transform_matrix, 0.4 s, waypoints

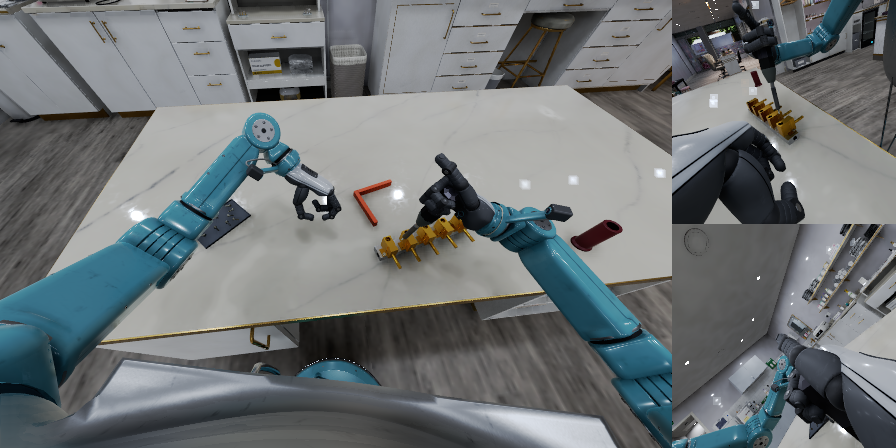R 408 -111 248, -54 82 19, 84 52 16, 0, tips 66 95 79, 21 32 69, 4 30 66. L 469 80 96, -41 -5 -91, -16 99 2, 7, tips 17 -31 106, 18 -63 108, 6 -43 74. Base. Camera 163 7 533, 57 6 -82, 10 -100 0
right matrix: -0.027 0.838 -0.544 0.408 -0.244 0.522 0.817 -0.111 0.969 0.155 0.191 0.248; gripper: 0.000; thumb: 0.066 0.095 0.079; index: 0.021 0.032 0.069; middle: 0.004 0.030 0.066
left matrix: -0.898 -0.158 -0.411 0.469 -0.151 0.987 -0.050 0.080 0.413 0.017 -0.910 0.096; gripper: 0.007; thumb: 0.017 -0.031 0.106; index: 0.018 -0.063 0.108; middle: 0.006 -0.043 0.074
base: 0.000 0.000 0.000

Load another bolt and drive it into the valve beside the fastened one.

right matrix: 0.025 0.863 -0.505 0.412 -0.276 0.492 0.826 -0.114 0.961 0.119 0.250 0.226; thumb: 0.064 0.096 0.079; index: 0.022 0.036 0.060; middle: 0.005 0.035 0.057
left matrix: -0.897 -0.157 -0.412 0.469 -0.149 0.988 -0.051 0.080 0.415 0.016 -0.910 0.096; gripper: 0.008; index: 0.018 -0.064 0.108; middle: 0.006 -0.043 0.073
